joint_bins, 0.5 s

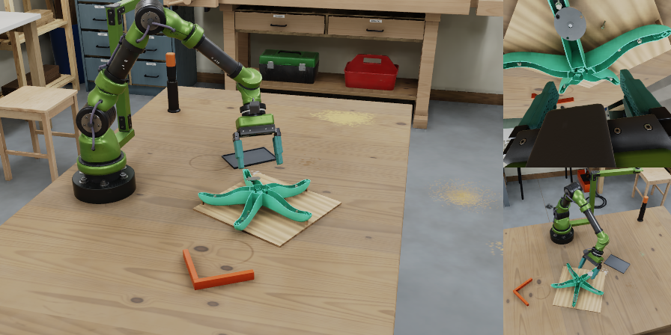R joints -10 27 15 107 -67 66 -82, 432 55 109, 26 -46 -85, 87 49 0, 94. Camera 788 -1380 809, -23 87 -44, 97 25 -1

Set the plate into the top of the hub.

101 147 115 110 113 173 164 238
